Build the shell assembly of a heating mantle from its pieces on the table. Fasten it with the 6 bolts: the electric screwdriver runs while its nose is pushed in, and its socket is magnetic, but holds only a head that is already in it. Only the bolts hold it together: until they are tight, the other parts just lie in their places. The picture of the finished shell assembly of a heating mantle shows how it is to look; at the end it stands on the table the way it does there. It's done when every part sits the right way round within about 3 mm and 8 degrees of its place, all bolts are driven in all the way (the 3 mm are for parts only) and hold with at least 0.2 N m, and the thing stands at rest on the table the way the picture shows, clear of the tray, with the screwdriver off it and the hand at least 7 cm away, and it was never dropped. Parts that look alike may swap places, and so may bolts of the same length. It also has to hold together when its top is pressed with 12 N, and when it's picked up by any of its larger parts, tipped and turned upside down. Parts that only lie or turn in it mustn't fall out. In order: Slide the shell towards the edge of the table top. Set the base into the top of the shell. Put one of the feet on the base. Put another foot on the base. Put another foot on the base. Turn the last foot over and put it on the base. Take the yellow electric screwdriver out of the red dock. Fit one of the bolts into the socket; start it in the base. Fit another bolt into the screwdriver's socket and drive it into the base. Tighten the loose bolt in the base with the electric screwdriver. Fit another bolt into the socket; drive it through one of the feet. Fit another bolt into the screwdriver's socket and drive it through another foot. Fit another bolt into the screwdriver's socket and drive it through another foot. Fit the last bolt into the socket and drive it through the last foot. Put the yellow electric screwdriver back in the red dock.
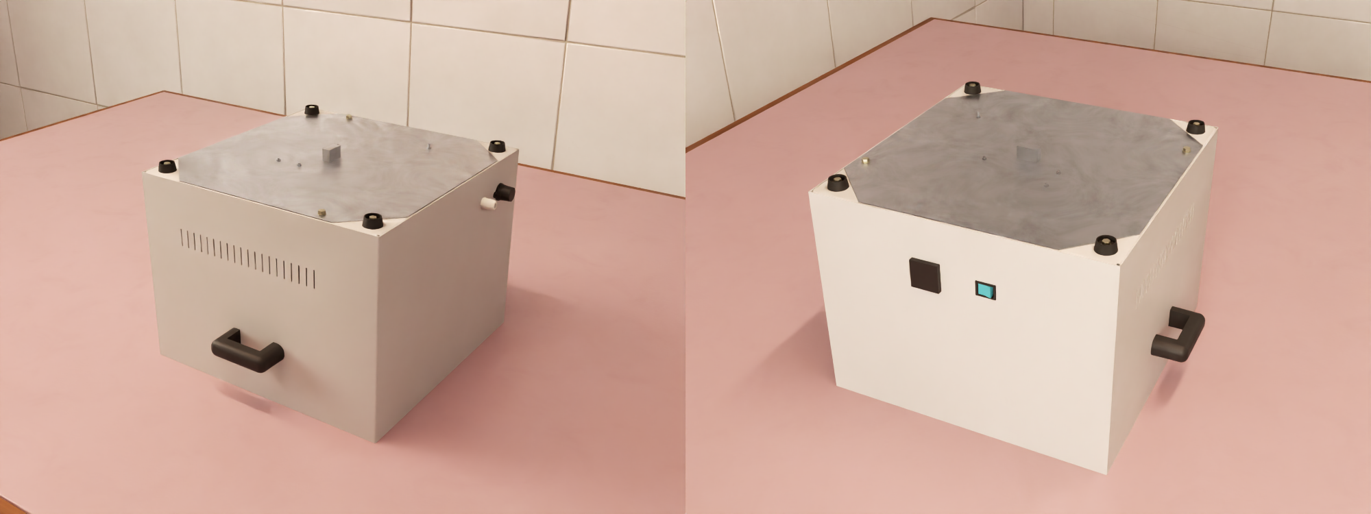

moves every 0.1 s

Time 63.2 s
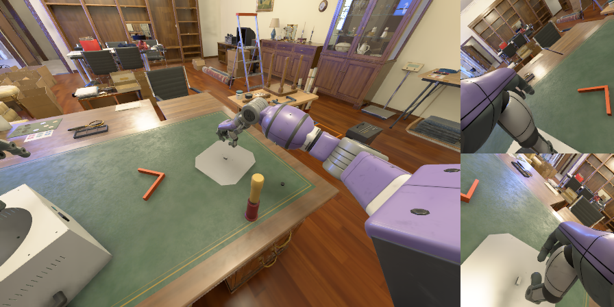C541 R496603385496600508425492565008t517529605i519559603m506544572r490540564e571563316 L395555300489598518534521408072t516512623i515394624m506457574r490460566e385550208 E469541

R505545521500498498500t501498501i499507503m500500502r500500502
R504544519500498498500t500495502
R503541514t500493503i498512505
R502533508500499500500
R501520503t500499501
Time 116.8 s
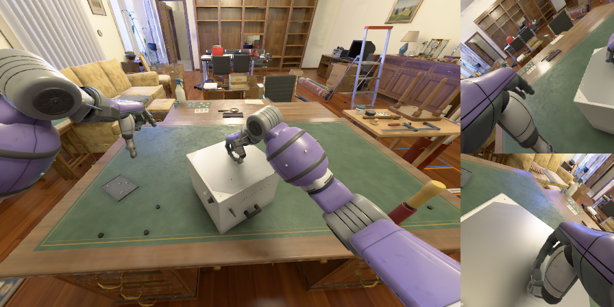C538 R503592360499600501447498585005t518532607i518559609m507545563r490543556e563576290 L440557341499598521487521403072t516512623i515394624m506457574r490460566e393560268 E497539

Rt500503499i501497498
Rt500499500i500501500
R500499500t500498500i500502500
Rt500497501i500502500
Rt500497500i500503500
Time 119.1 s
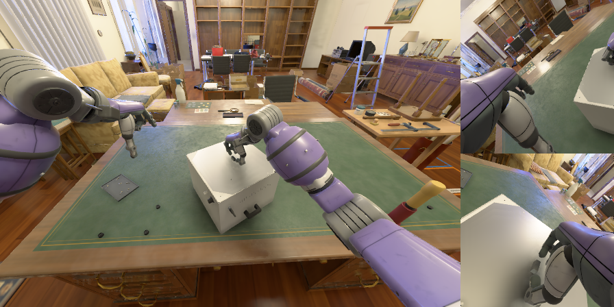C538 R503592359499600501447498585020t516522606i517572608m507543574r490540566e563576290 L440557342499598521487521403072t516512623i515394624m506457574r490460566e393560268 E497539

R499491500
R500489499
R502488497
R504489496
R502493497
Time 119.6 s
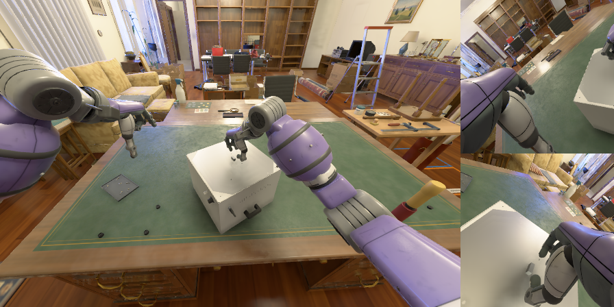C538 R504586358499600502447498585020t516522606i517572608m507543574r490540566e563574291 L440557342499598521487521403072t516512623i515394624m506457574r490460566e393560268 E497539

hold
hold
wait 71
Rt500499500
R502494501t499493501i499506500
R505486503t498488508i498511508
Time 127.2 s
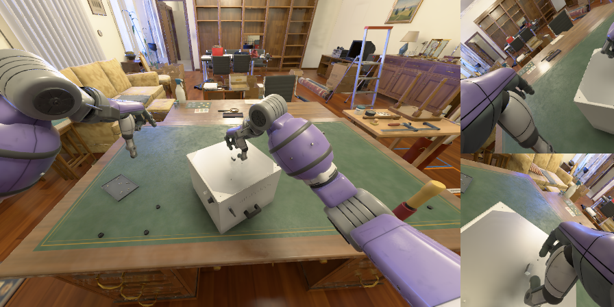C538 R504584358499600501447498585025t516519607i517575608m507543574r490540566e564574291 L440557341499598521487521403072t516512623i515394624m506457574r490460566e393560268 E497539

R513483509t499486514i498516516
R522488515499501500500t499484516i499514516
R530492519t501482511i500517509
R531496519t501482504i501516501
R532499520t501487500
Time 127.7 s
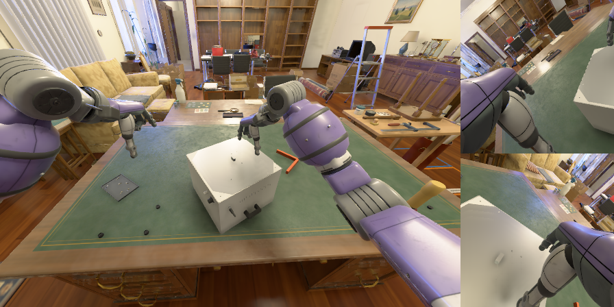C538 R517579367499600500447499585065t516492624i515602625m507543574r490540566e567568293 L440557341499598521487521403072t516512623i515394624m506457574r490460566e393560268 E497539

R531503520500500499500t499493498
R530508519t499497499
R529511519499500500500i500501500
R522517514
R511523507
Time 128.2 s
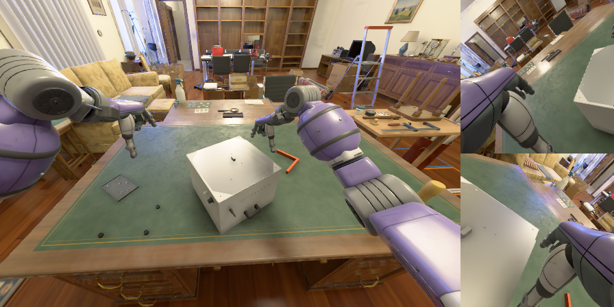C538 R531585375499600499447500585072t515488623i515606624m507543574r490540566e571565294 L440557341499598521487521403072t516512623i515394624m506457574r490460566e393560268 E497539

R503523501
R500518500
R500511500
hold
hold
hold
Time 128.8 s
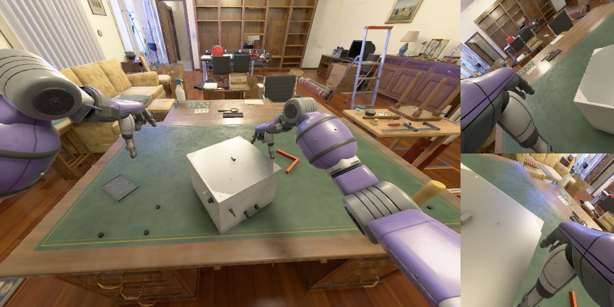C538 R531592375499600499447500585072t515488623i515606624m507543574r490540566e571568292 L440557342499598521487521403072t516512623i515394624m506457574r490460566e393560268 E497539

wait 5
R498501499
R497501498
R496500498
R497500499
R498500499
